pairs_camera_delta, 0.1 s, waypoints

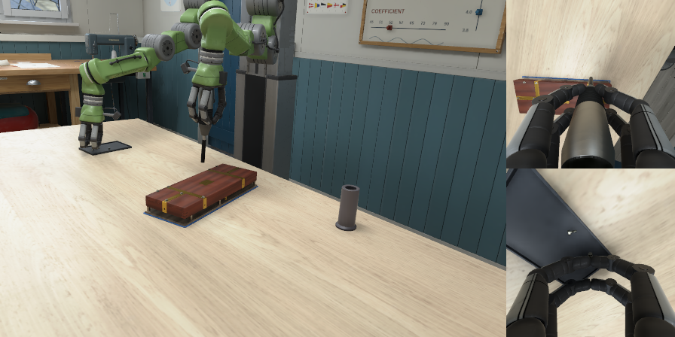R -547 -67 1403, -14 96 23, 13 25 -96, 0, tips 18 -6 131, 18 7 131, -18 6 131, -18 -7 131. L -127 -133 1121, -13 92 36, 50 -25 83, 12, tips 19 13 144, 18 -15 145, -18 -12 144, -18 12 144. Base. Camera 423, 5 -95 -32

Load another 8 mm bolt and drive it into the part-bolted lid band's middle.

R: position x=+17 y=-39 z=-15 rotation rx=-1.8 ry=+6.1 rz=-3.1 thumb thumb_x=+0 thumb_y=+3 thumb_z=-1 index index_x=+0 index_y=-3 index_z=-3 middle middle_x=+0 middle_y=-3 middle_z=-1 ring ring_x=+0 ring_y=+3 ring_z=-1 | L: position x=-40 y=-6 z=+42 rotation rx=+8.4 ry=-2.6 rz=+13.5 grip=-11 thumb thumb_x=-3 thumb_y=-18 thumb_z=-9 index index_x=+8 index_y=+26 index_z=-13 middle middle_x=+8 middle_y=+23 middle_z=-12 ring ring_x=+8 ring_y=-24 ring_z=-13 | base forward=+0 left=+0 turn_left=+0.0
